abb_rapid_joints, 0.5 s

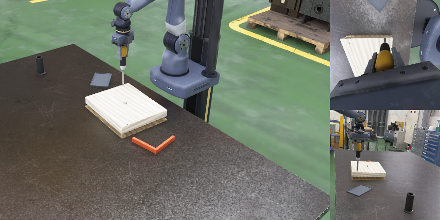R joints 6 10 101 0 69 73, 394 -33 219, 0 -1 -100, -98 -21 0, 36. Torso joints 430. Base. Camera 1511 1389 1062, -60 -60 -54, -73 68 5
MoveAbsJ [5.5,9.5,101.2,-0.2,69.1,72.7], vmax, fine, tool0;
g_MoveTo 36.2;
Set_torso [430.0];
Set_base [0.0,0.0,0.0];

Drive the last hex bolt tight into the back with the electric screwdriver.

MoveAbsJ [5.3,9.4,101.5,-0.2,68.8,73.0], vmax, fine, tool0;
g_MoveTo 0.0;
